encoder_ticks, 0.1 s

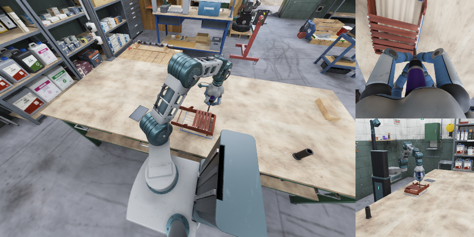R joints 68 56 30 86 -3 63 5, -113 -519 179, 1 -2 -100, -60 -80 1, 21, tips 0 -20 156, 19 0 156, 0 20 155, -19 0 154. Torso joints 572. Base. Head -75 54. Camera -41 93 775, 15 -57 -81, -97 -26 0
2817,2691,2385,3031,2018,2768,2110,21,0,-20,156,19,0,156,0,20,155,-19,0,154,572,0,0,2048,1194,2662

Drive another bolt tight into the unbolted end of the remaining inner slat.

2819,2690,2390,3030,2017,2767,2109,6,1,4,142,-19,-4,128,4,-16,129,15,-5,130,572,0,0,2048,1195,2662
